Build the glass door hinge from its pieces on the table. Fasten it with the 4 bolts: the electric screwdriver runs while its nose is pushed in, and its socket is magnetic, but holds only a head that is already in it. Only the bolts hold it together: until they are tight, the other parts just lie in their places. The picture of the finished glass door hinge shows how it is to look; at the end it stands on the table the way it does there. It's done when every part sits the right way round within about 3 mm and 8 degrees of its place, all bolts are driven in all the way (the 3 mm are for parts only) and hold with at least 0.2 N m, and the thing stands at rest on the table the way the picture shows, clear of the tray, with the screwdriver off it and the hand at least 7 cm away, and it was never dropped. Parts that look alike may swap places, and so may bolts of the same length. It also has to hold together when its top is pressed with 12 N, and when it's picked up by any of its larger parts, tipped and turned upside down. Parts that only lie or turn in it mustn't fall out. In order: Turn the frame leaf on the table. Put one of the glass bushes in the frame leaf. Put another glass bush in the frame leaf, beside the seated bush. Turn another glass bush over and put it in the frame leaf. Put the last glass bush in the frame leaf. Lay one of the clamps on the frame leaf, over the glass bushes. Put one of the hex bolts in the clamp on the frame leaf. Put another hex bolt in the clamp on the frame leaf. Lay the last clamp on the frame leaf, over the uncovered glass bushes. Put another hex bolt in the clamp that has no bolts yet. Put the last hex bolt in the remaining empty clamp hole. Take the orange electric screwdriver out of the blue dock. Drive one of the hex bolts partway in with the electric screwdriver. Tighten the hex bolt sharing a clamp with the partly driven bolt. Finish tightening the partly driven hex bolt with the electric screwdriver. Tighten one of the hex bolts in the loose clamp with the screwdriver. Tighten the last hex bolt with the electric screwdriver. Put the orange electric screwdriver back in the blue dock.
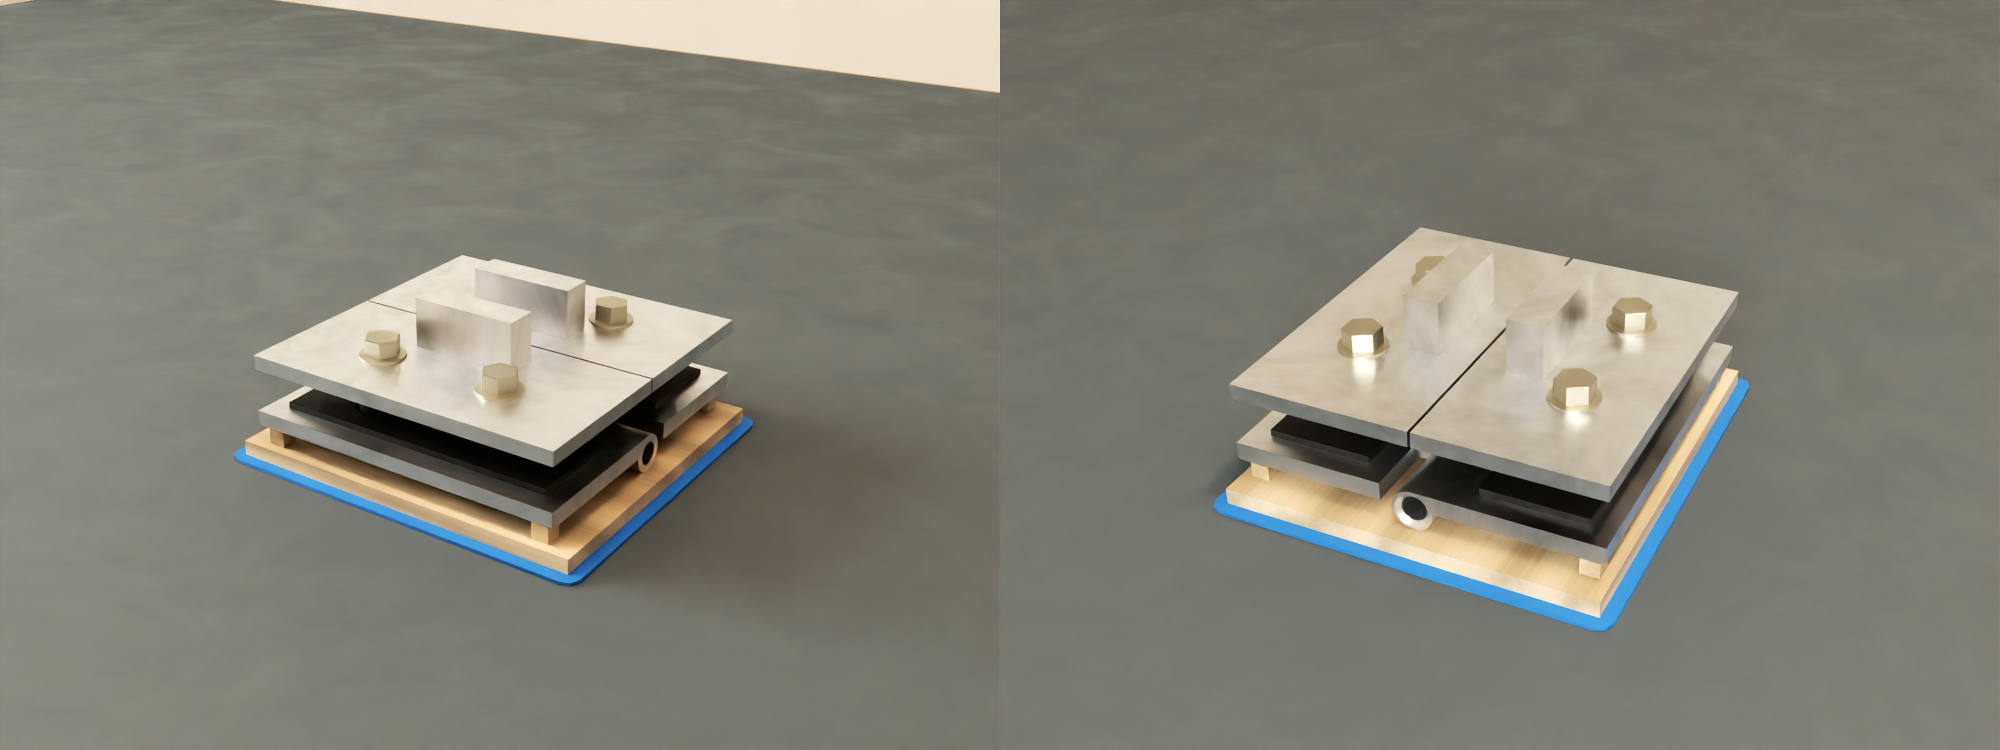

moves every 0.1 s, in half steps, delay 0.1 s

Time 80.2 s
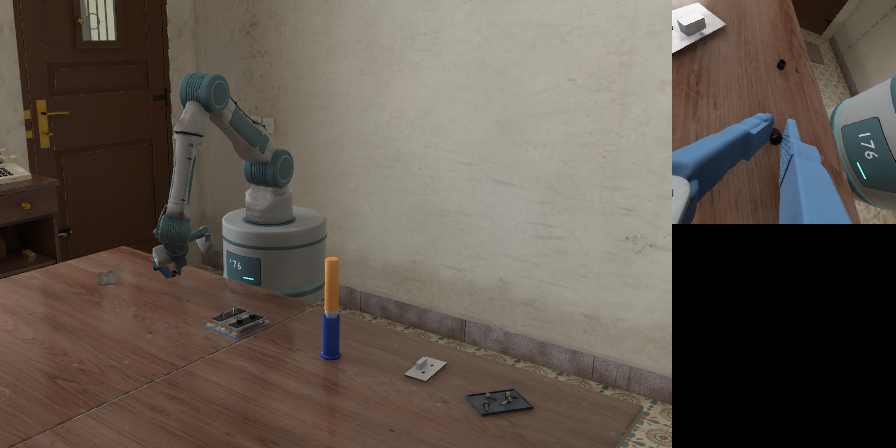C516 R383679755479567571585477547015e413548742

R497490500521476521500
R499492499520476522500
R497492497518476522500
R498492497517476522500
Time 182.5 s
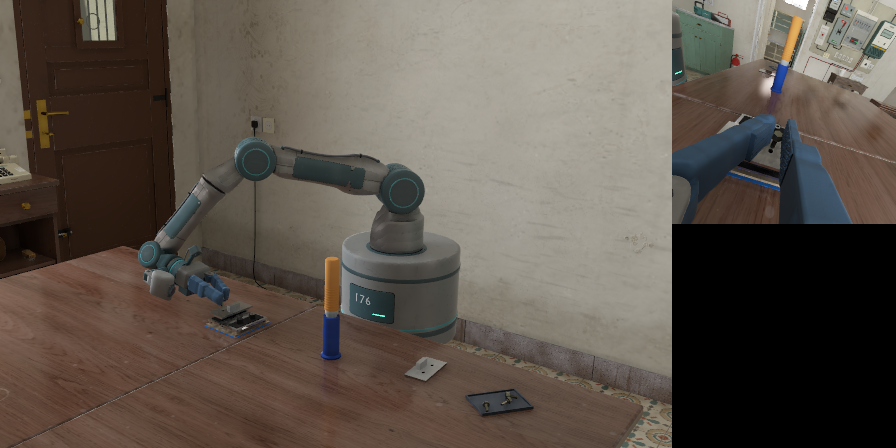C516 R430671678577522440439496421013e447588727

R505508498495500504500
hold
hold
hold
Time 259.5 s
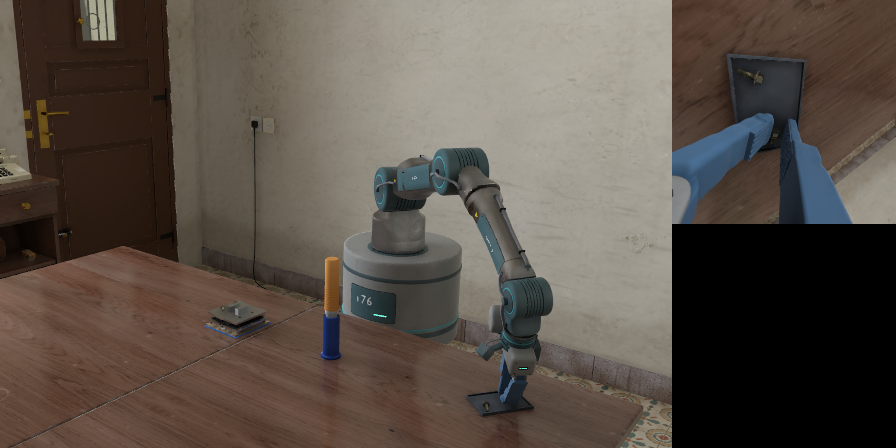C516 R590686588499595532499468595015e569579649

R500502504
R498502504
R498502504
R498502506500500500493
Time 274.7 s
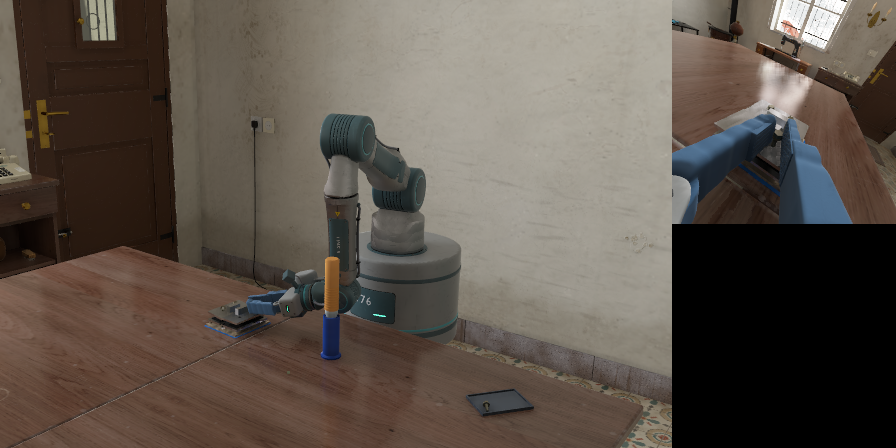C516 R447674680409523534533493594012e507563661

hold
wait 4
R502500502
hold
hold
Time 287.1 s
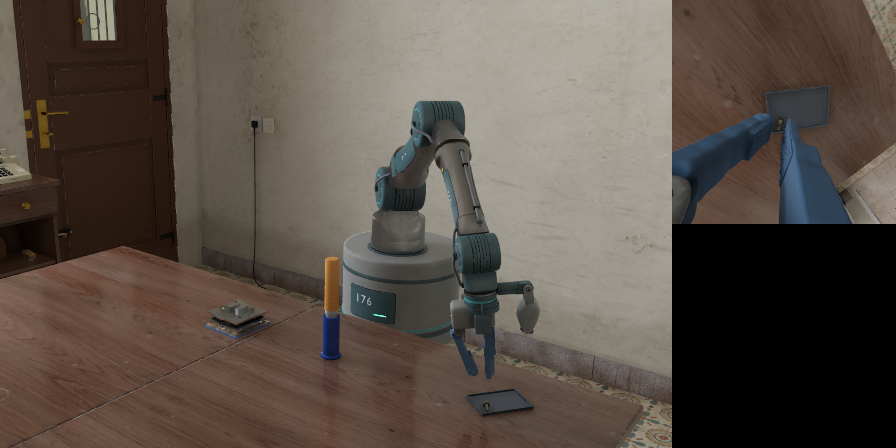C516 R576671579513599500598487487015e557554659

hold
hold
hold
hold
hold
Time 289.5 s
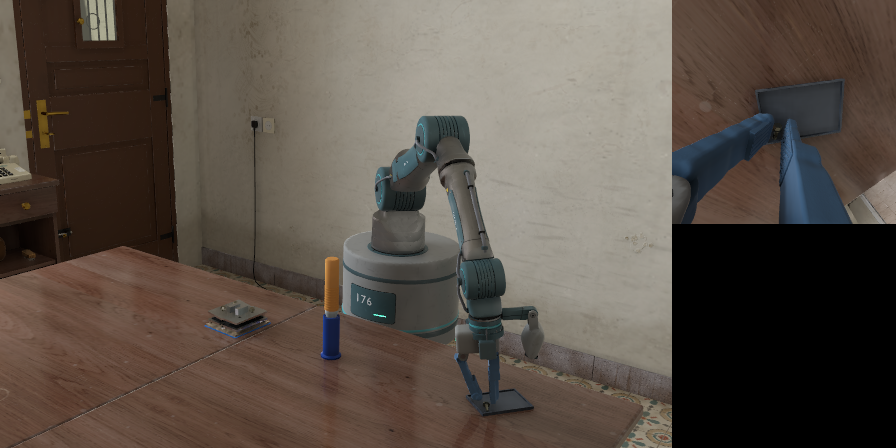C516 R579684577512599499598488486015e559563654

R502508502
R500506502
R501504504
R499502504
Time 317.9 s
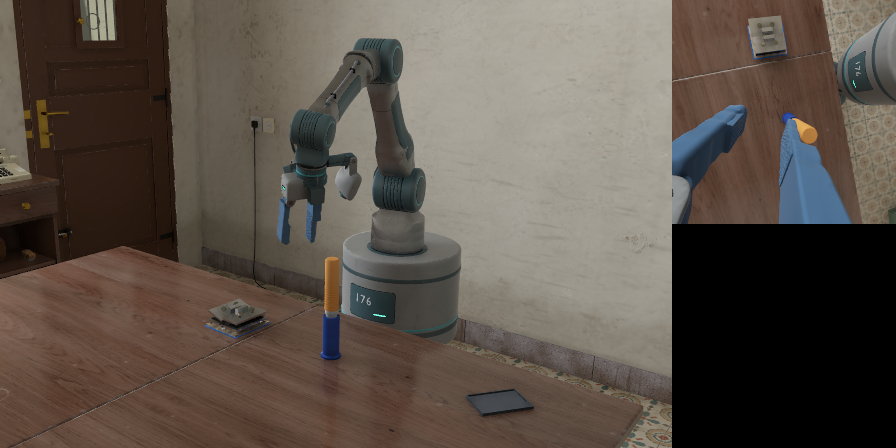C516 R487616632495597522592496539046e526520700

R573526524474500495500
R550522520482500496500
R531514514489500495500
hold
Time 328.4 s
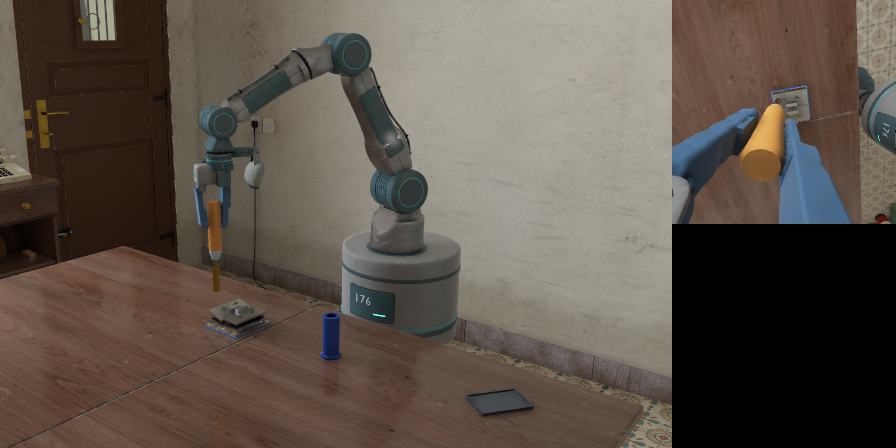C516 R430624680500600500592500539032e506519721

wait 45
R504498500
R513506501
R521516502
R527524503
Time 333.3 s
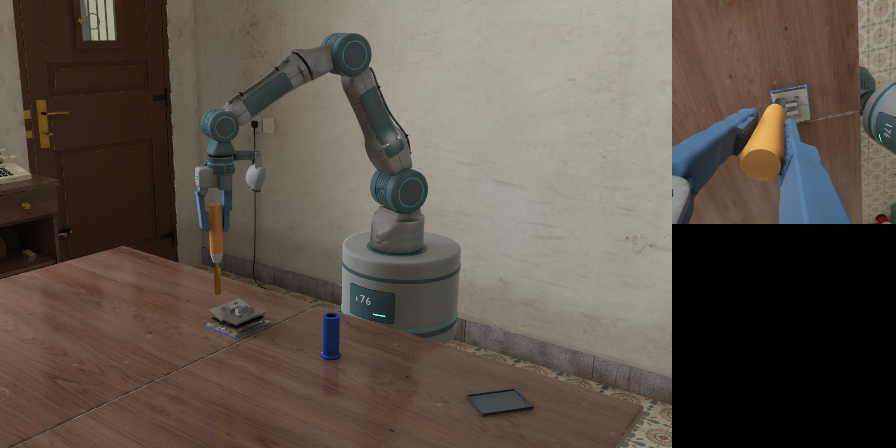C516 R431626680499600500592500539032e506519721

R527530503
R518526503
R508518501
R504508502
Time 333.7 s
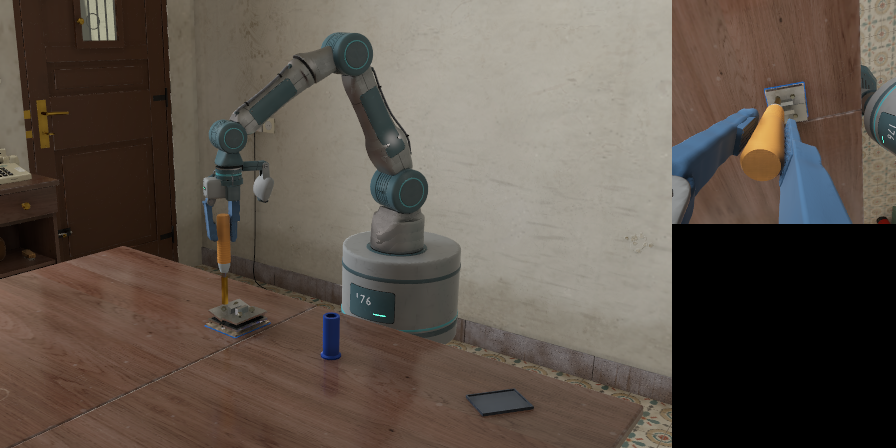C516 R435632680499600500592501539032e506519721

hold
hold
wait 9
R500494500
hold
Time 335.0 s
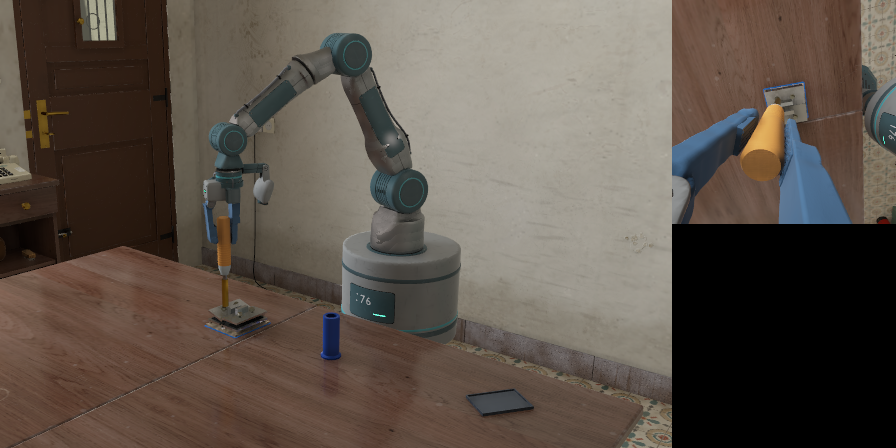C516 R435633680499600500592500539032e506519721

R500494500
hold
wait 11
R503498499
R503500499
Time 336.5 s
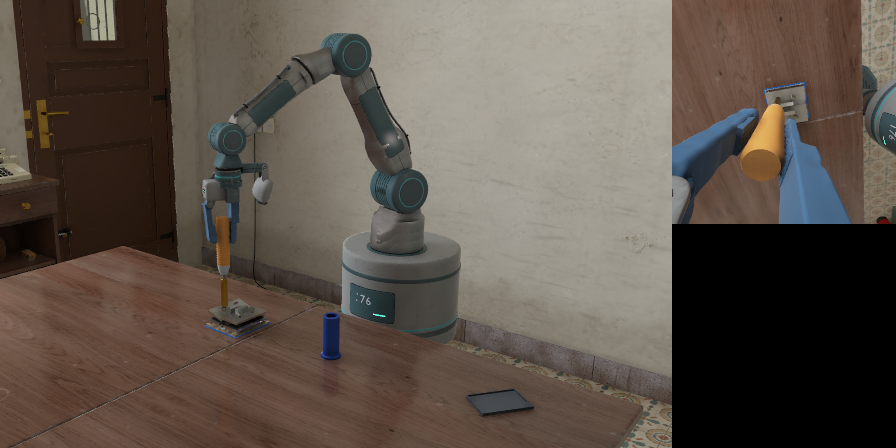C516 R434633680499600500592501539032e506519721

hold
R504498502
R504498502
hold
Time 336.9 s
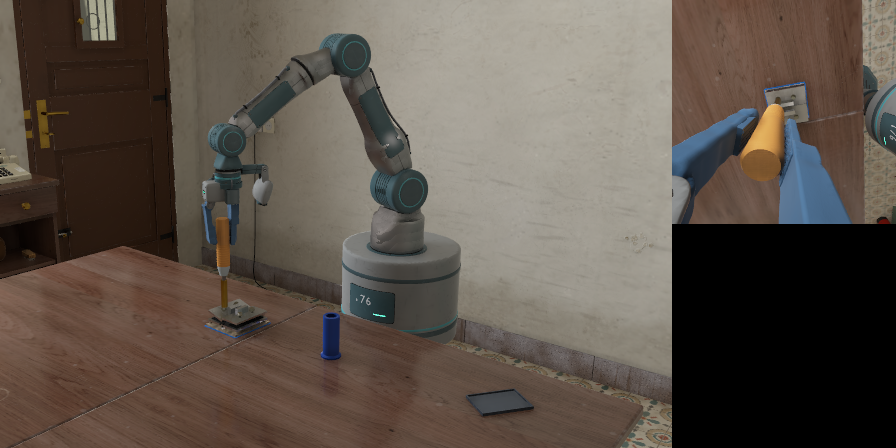C516 R434634680499600500592500539032e505520720

R502498501
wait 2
R501500503
R501498503
R501498503
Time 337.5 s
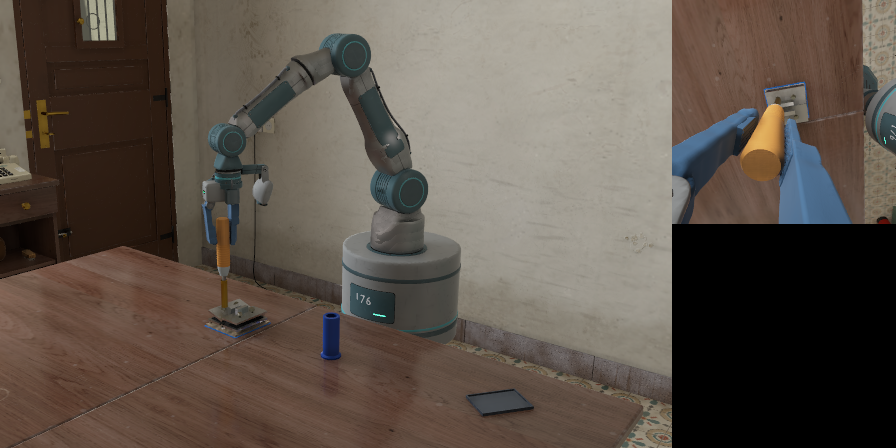C516 R434634680500600500592501539032e505520720

R498498504
hold
hold
R501496503
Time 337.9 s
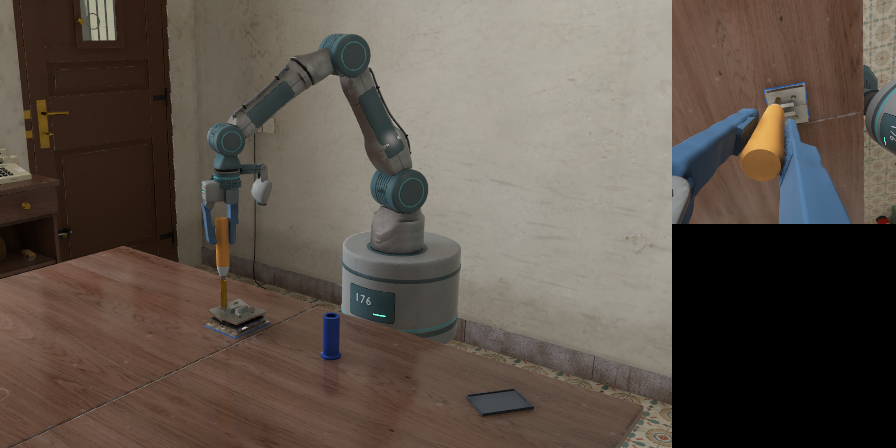C516 R434634681500600500592500539032e505520721

R501494503
hold
R501498503
R499498502
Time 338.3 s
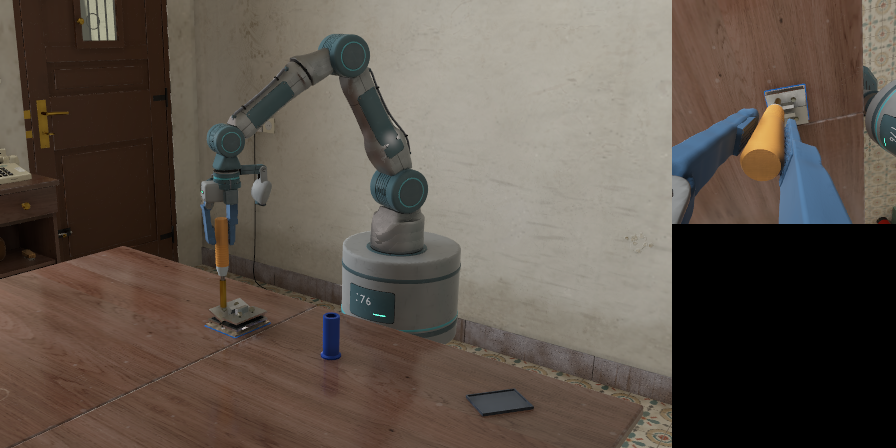C516 R434634681500600500592500539032e505520721

hold
R501498503
hold
hold
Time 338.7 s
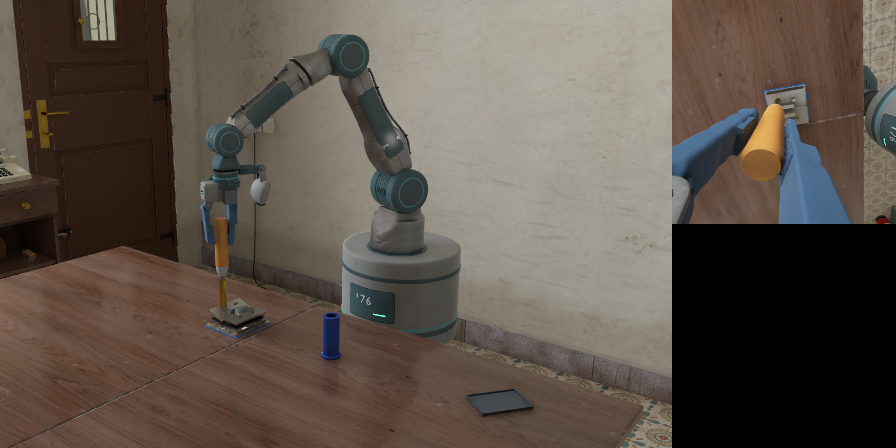C516 R433634681500600499592500539032e504520721

hold
hold
hold
hold
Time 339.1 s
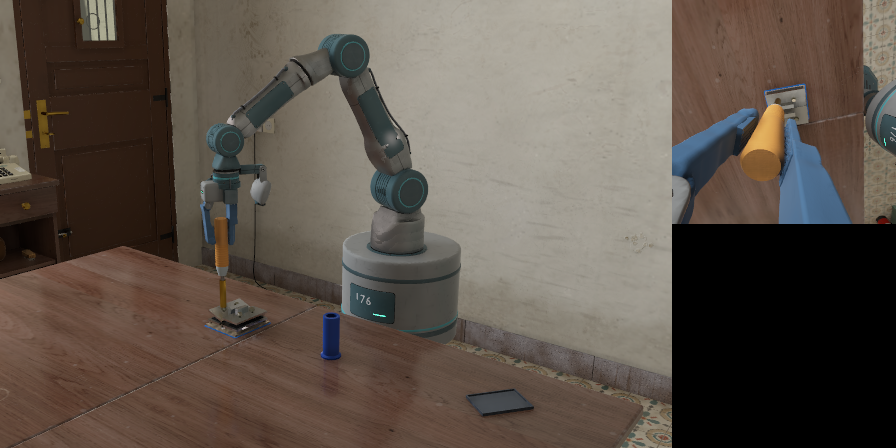C516 R433634681500600499592500539032e504520721

hold
hold
hold
hold
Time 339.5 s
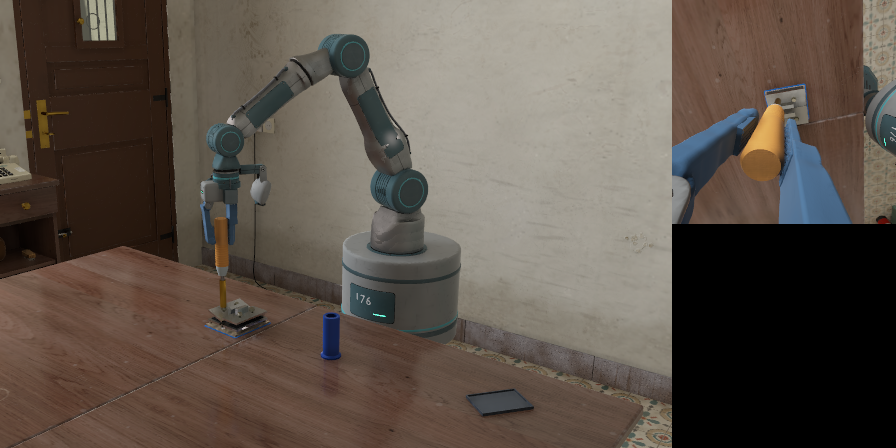C516 R433634681500600499592500539032e504520721

hold
hold
hold
hold
hold
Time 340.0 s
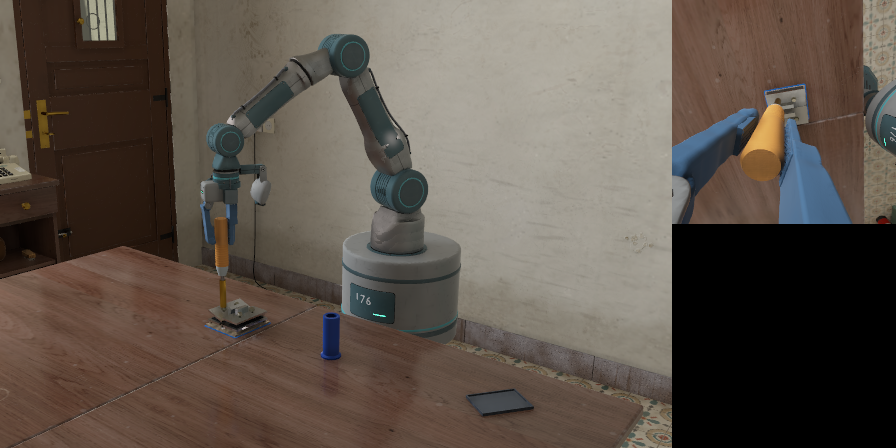C516 R433634681500600499592500539032e504520721

hold
hold
hold
hold
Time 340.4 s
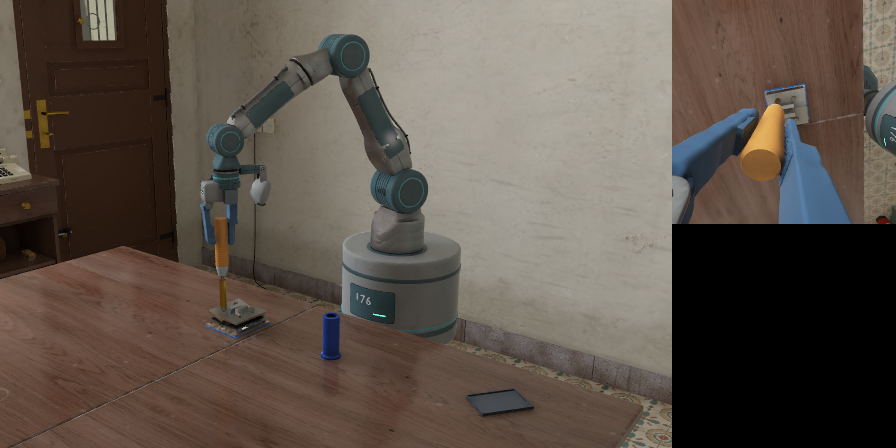C516 R433634681500600499592500539032e504520721

hold
hold
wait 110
R499498502
hold
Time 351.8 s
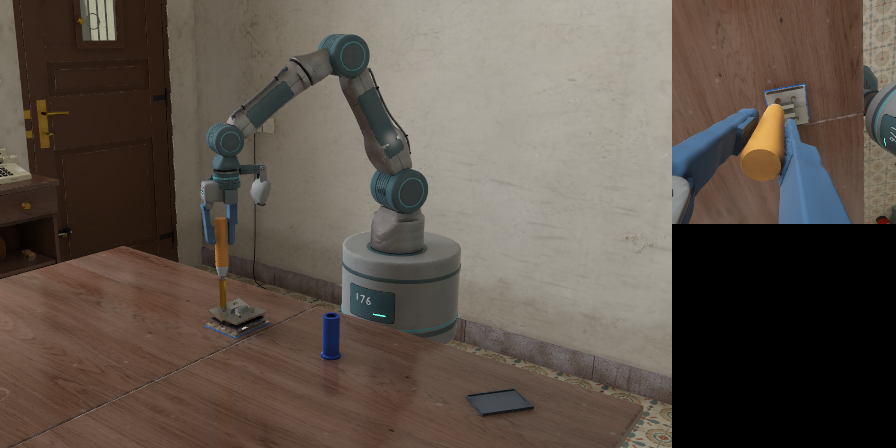C516 R433634681500600499592500539032e504520721

hold
R501498503503500503500
hold
R501498503
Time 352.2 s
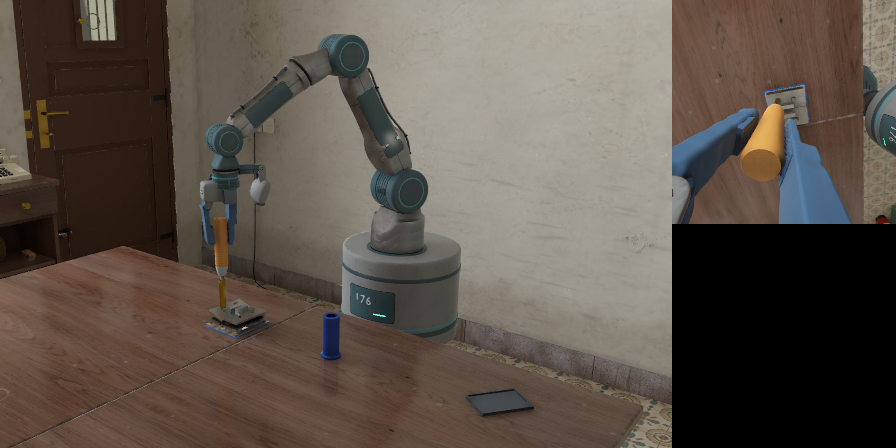C516 R433634681500600500592500539032e504520721

hold
hold
R501496503
hold
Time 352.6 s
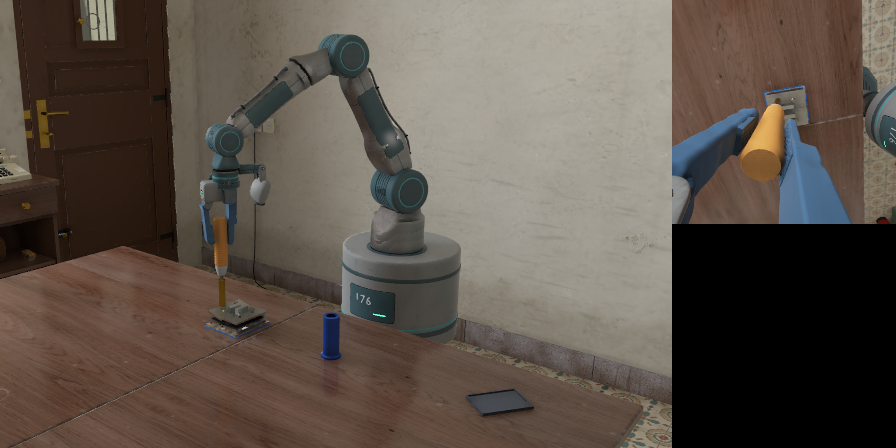C516 R433634682500600500592500539032e504520721

R502498501
R502498501
hold
hold
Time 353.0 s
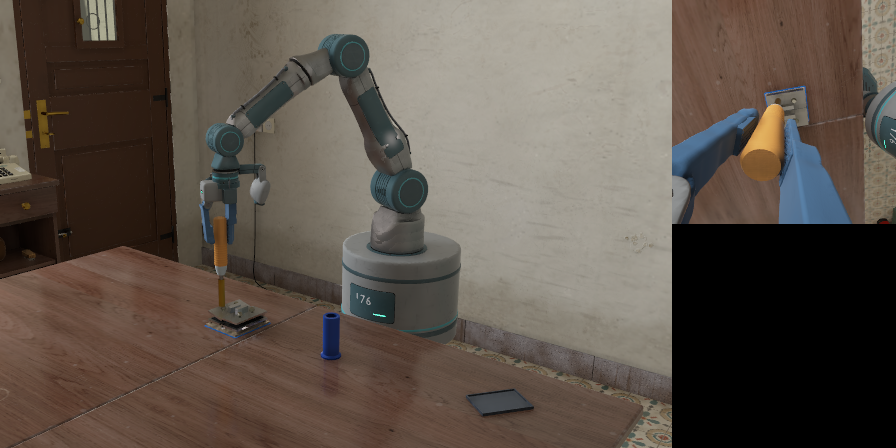C516 R433634682499600500592501539032e504520721

hold
hold
hold
hold
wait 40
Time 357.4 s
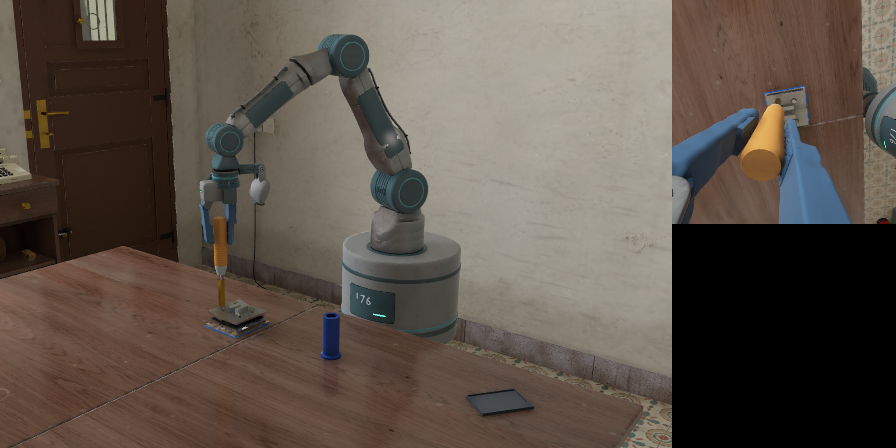C516 R433634682499600500592501539032e504520721

hold
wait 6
R503498499
R504498500
R505496498
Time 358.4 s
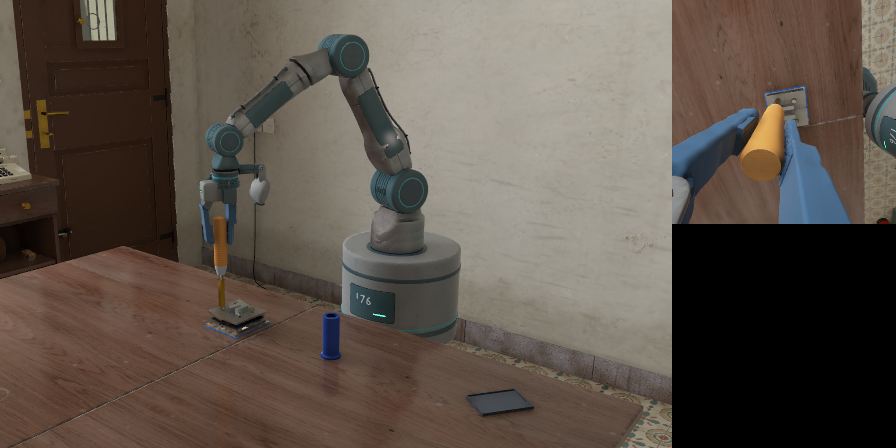C516 R433634682499600500592500539032e504520721

hold
R504498500
R504498500
hold
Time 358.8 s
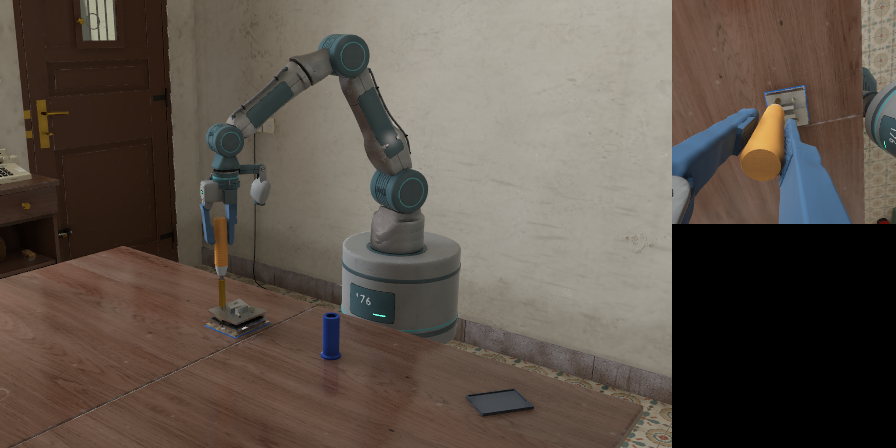C516 R433634681499600501592500539032e504520721

hold
hold
hold
hold
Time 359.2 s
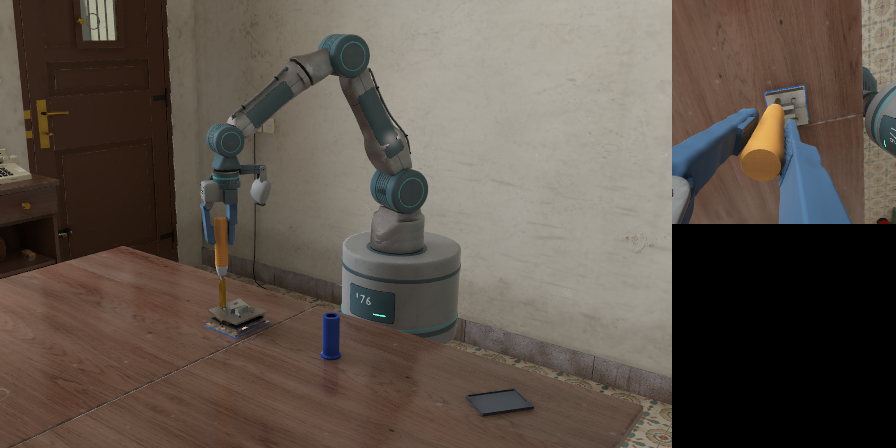C516 R433634681499600500592500539032e504520721

hold
hold
hold
hold
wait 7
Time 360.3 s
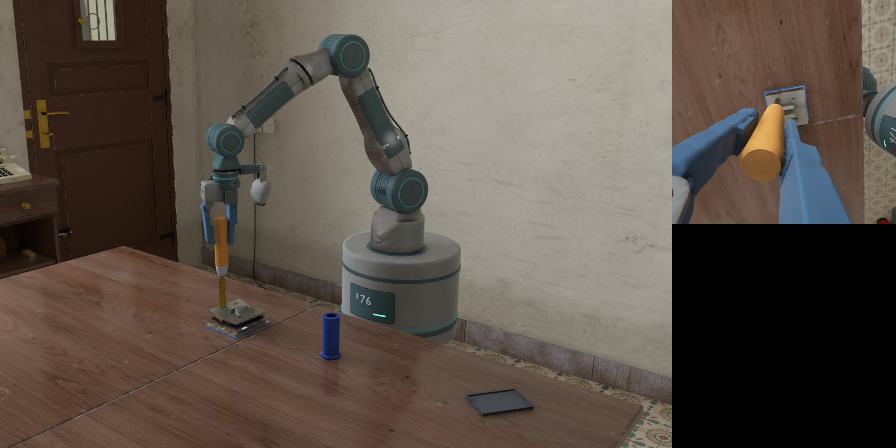C516 R433634681499600500592500539032e504520721

hold
hold
hold
hold
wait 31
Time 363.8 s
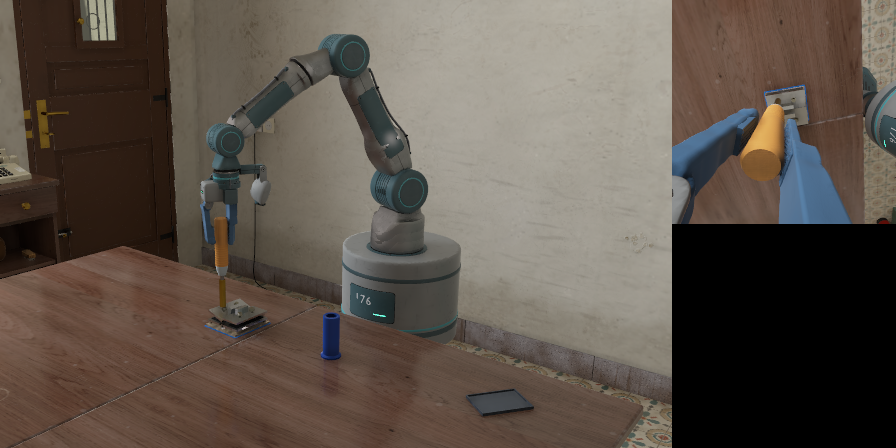C516 R433634681499600500592500539032e504520721

hold
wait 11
R502492501
R502486501
R502480501
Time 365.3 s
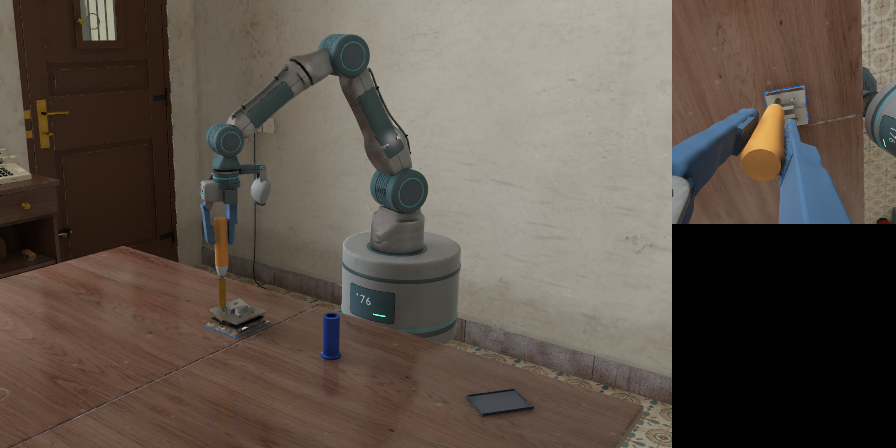C516 R433634681499600501592500539032e504520721

R501478498
R498472495
R497466492
R498466495
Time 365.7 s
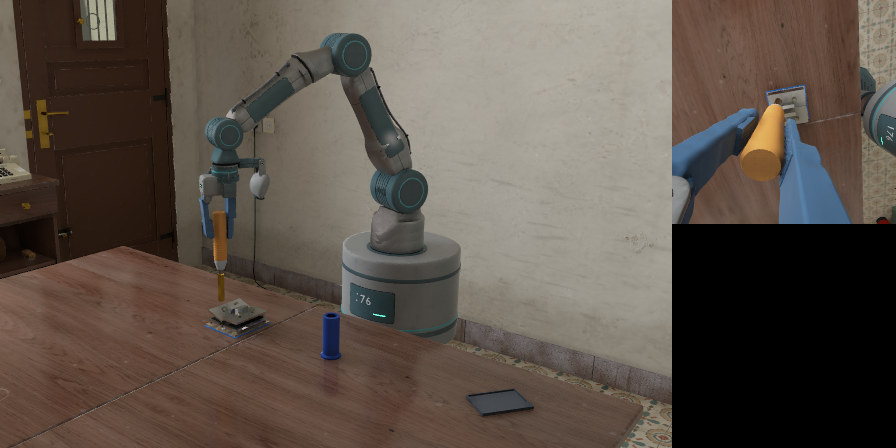C516 R432629681499600501592501539032e506519721

R499470497
R500480500
hold
hold
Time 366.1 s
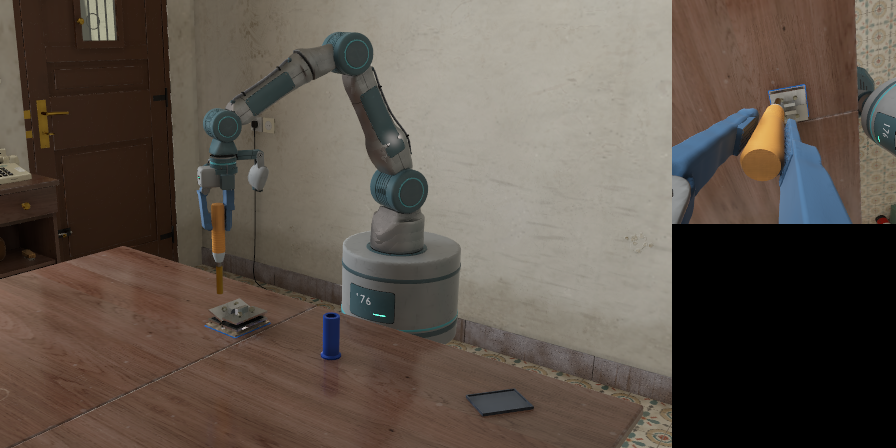C516 R432625680499600501592500539032e507519722

hold
hold
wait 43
R511498496503500503500
R519504491505500509500
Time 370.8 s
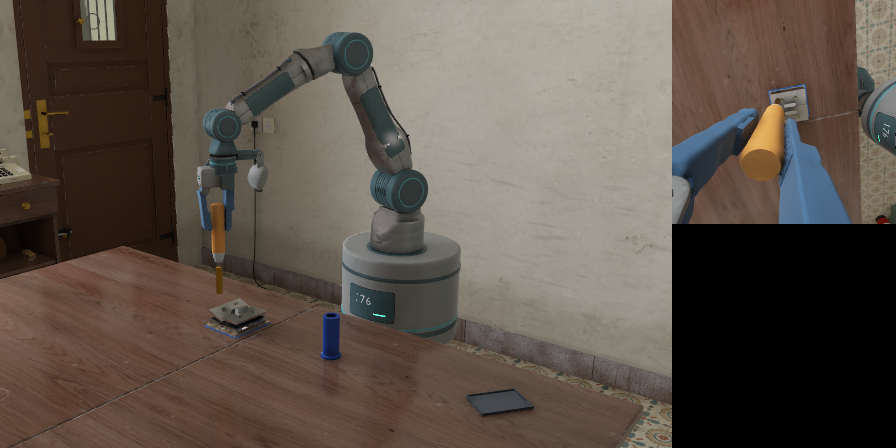C516 R432625680499600501592501539032e507519722

R531510483509500515500
R540512478514500519500
R543512475515498522500
R544510478513498521500
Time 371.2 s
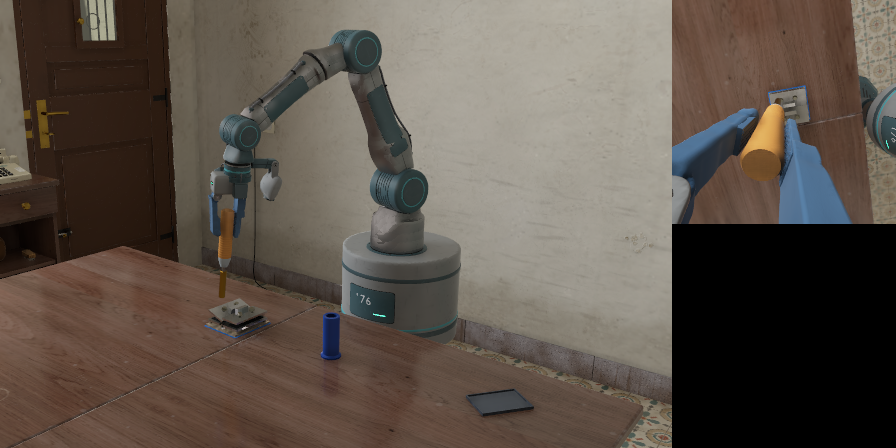C516 R438628676487599509591508540032e512517720

R543510481512500518500
R538510483512500518500
R524514488508500512500
R510516497
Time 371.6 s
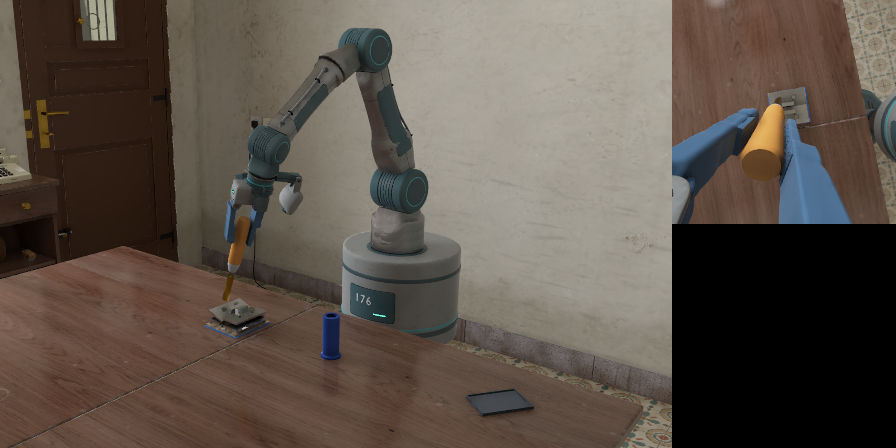C516 R446632671473595518589518541032e518516716

R500512504
R498502504500500500500
hold
hold
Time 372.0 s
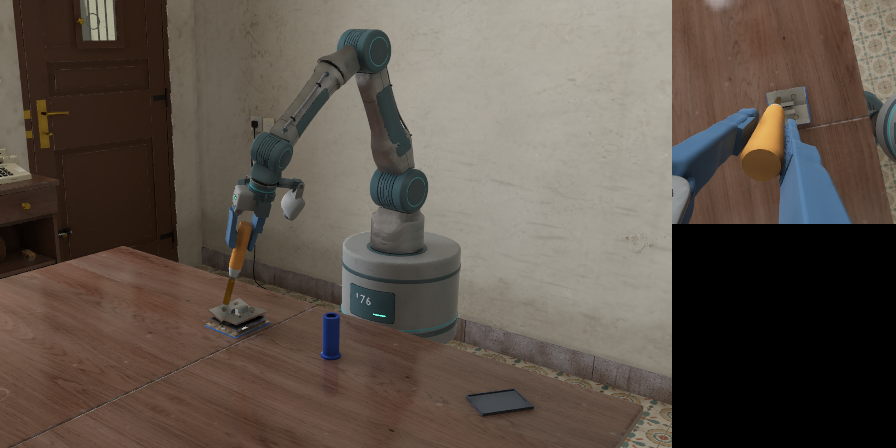C516 R446634672474595518589517541032e517517715

hold
hold
hold
R504496502501500503500
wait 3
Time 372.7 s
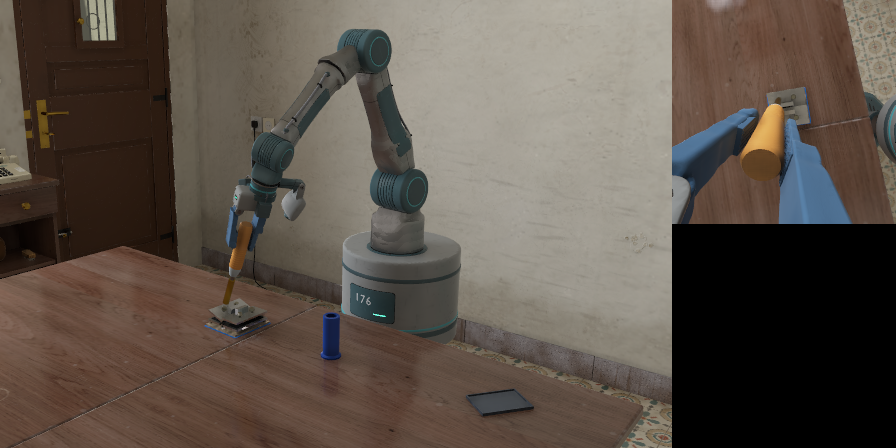C516 R446634672473594519589518541032e518517715

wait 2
R502496501
R504500502
R503504503499500502500
R502506505
R502504505
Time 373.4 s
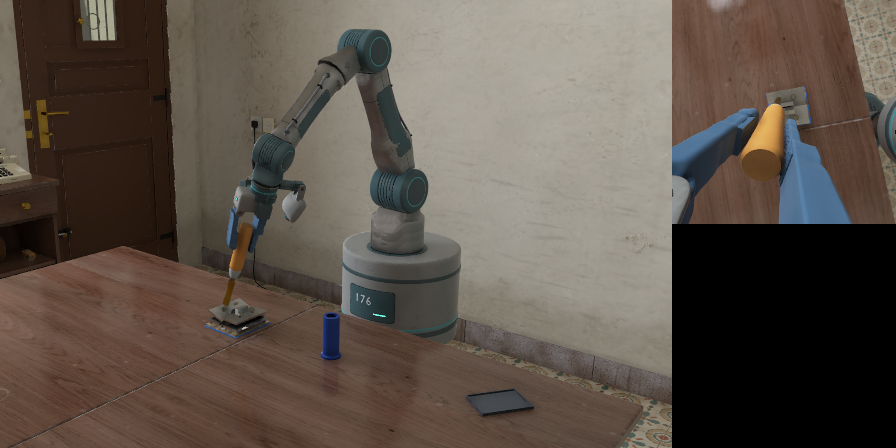C516 R446635672472594518589518541032e517517715

hold
hold
R502496501
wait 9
R501498503
R501500503
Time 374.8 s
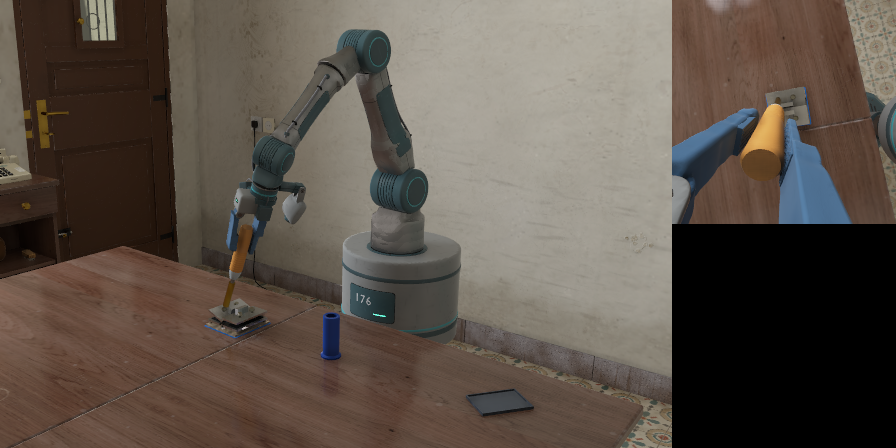C516 R446636672472594518589518541032e517517714

hold
R502498501
R502498501
R501500503
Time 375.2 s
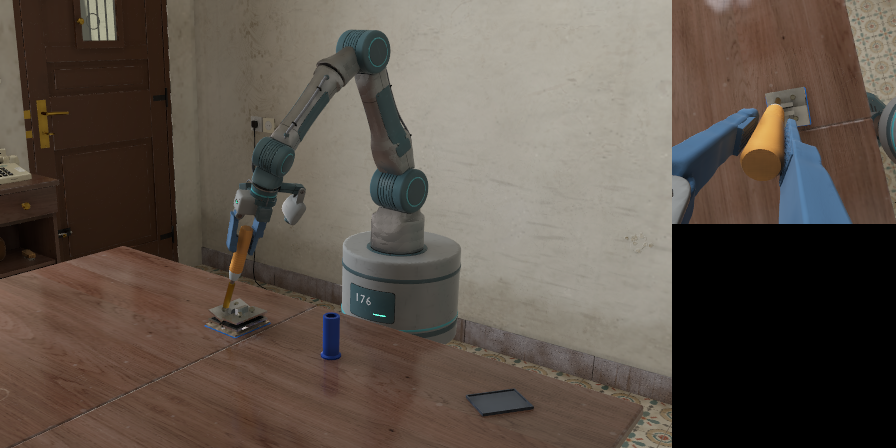C516 R446637673472594518589518541032e517517714

hold
R499498502
R500498500
R502500501
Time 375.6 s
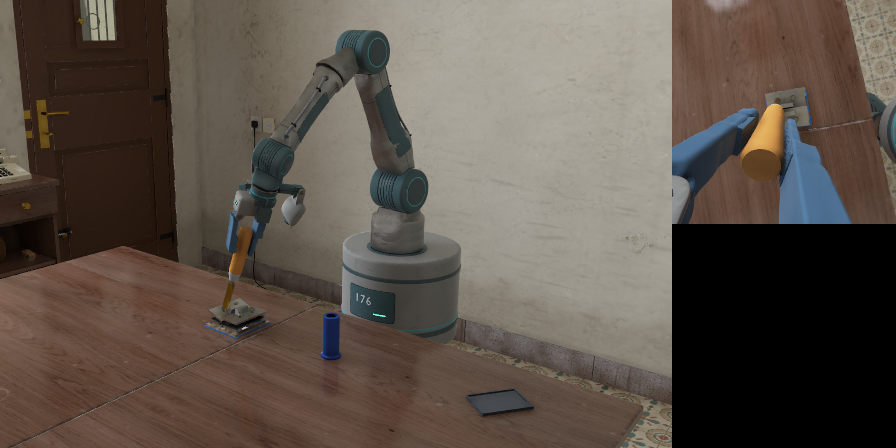C516 R446637673472594518589518541032e516517714

hold
hold
R499500502500500500500
R499498502
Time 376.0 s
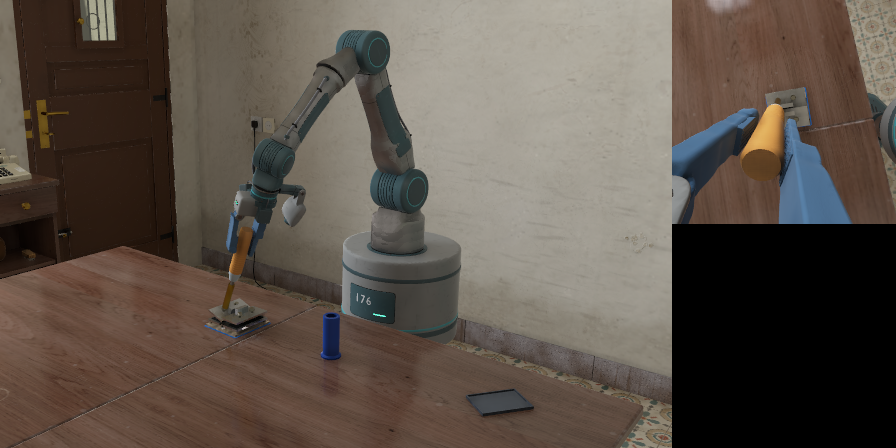C516 R446638673472594519589518541032e516517714

R501498503
hold
hold
hold
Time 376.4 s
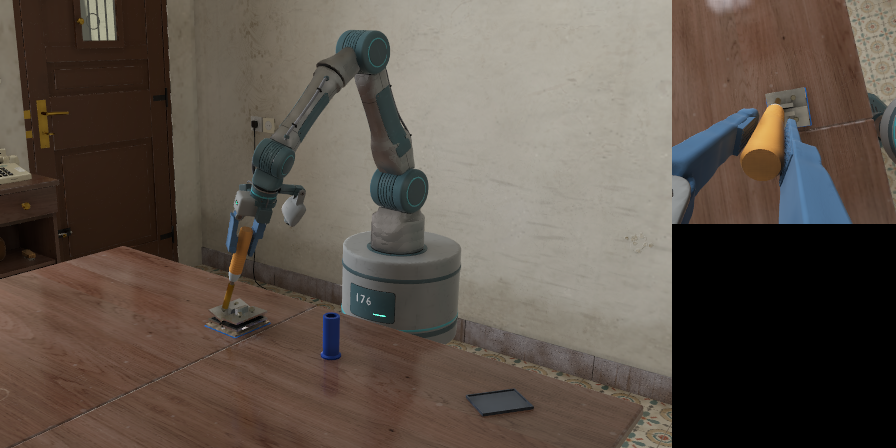C516 R446637673472594519589519541032e516517714

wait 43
R501500503
R499502502
hold
R499502502
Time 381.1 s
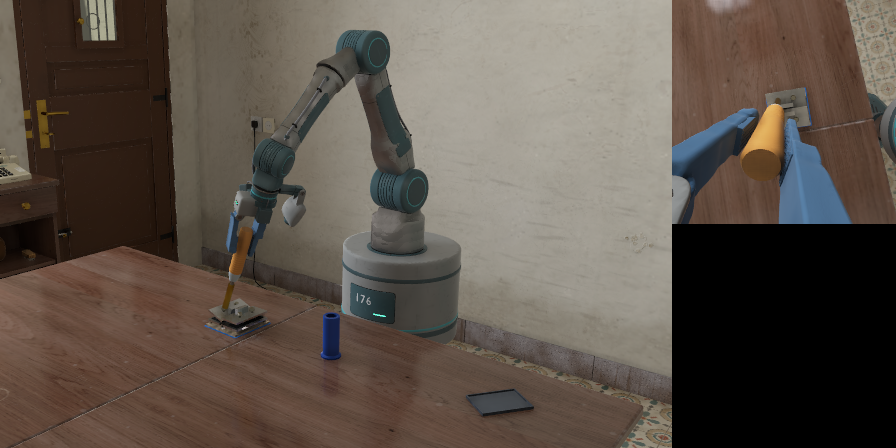C516 R446638673472594519589519541032e516517714

hold
hold
R501502503
hold
hold
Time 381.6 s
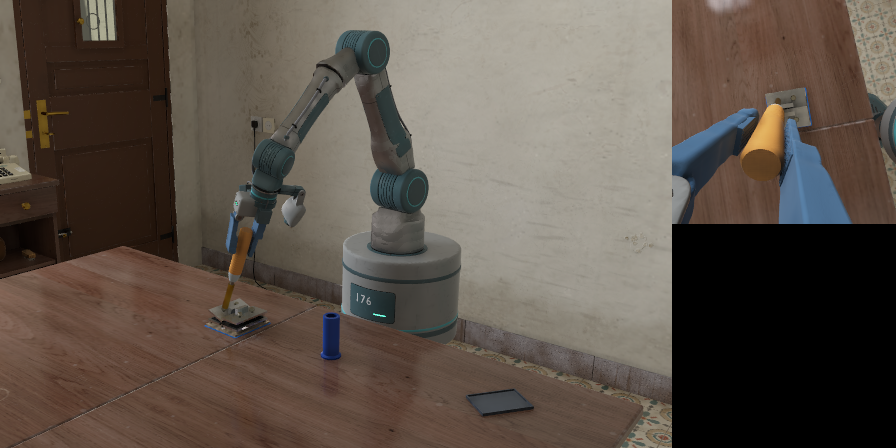C516 R446638673472594519589519541032e516518714

hold
hold
hold
hold
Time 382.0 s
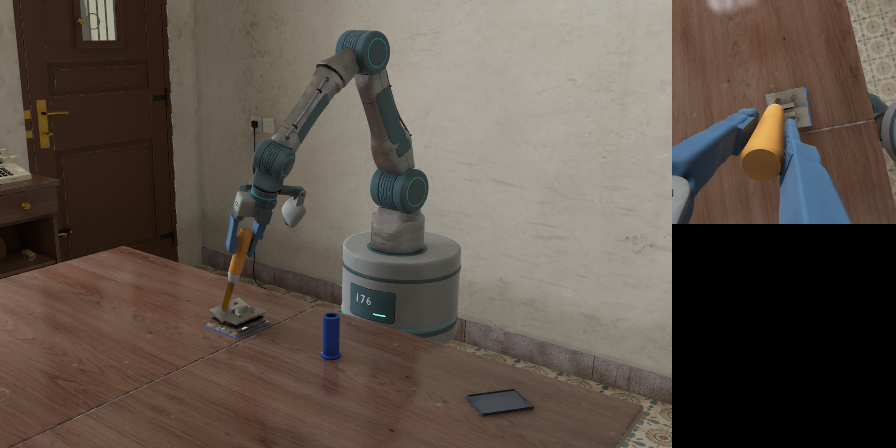C516 R446638673471594519589519542032e516518714

hold
R502496501
R502498501
hold
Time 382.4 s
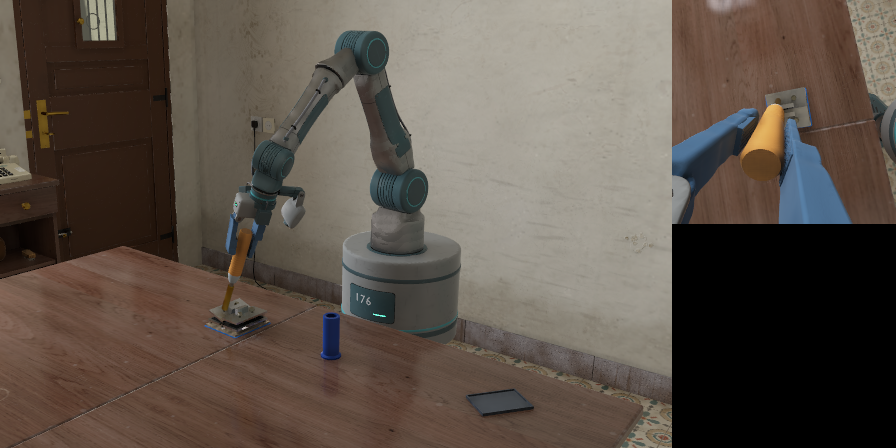C516 R446639673472594519589519541032e516518713

R501498503
hold
hold
R502500501
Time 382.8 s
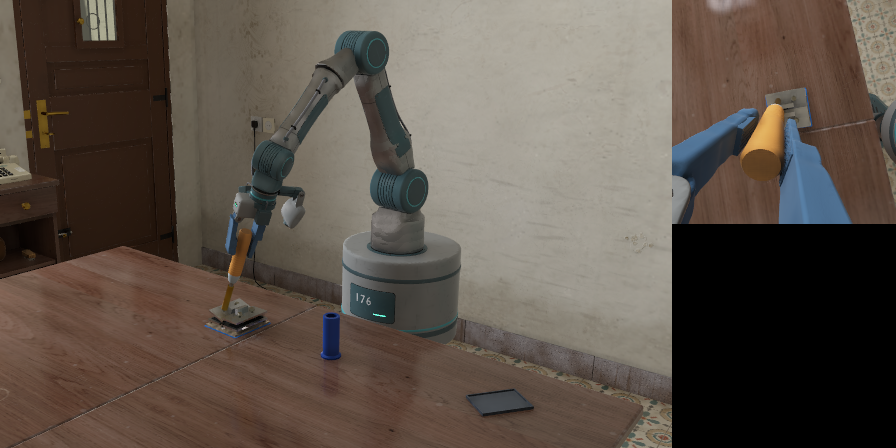C516 R446639673472594519589519541032e516518713

hold
hold
hold
hold
